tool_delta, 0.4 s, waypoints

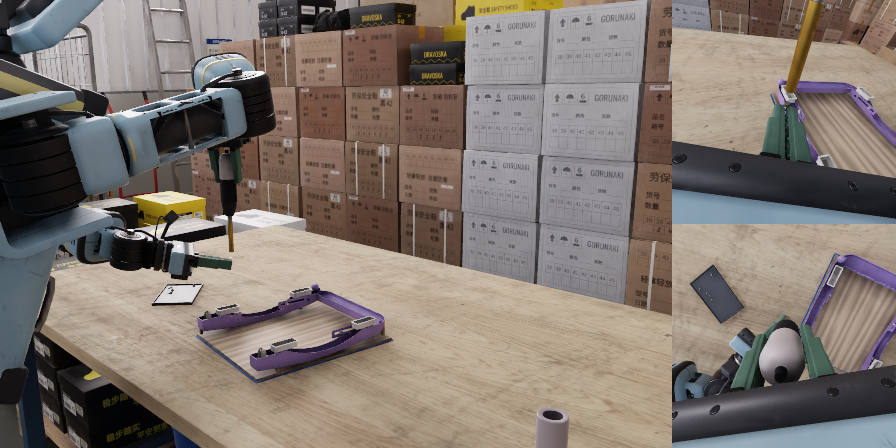R -236 197 1377, 7 98 20, 94 0 -33, 35. L -251 390 1369, 95 23 23, 24 0 -97, 2. Base. Camera 514, 0 22 98, 100 2 0

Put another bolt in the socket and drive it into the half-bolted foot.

R497500509500500500465 L500501500500499499498 B500500500
